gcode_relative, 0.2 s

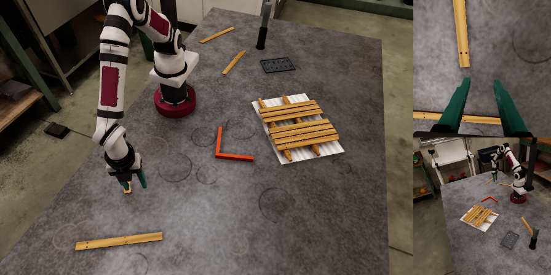R 81 -414 71, 1 0 -100, 87 50 1, 40. Camera 403 -649 745, -23 56 -79, 93 38 0

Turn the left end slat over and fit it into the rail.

G91 G1 X-28.3 Y-2.2 Z-0.2 A-0.1 B-0.2 C4.3 S40.2
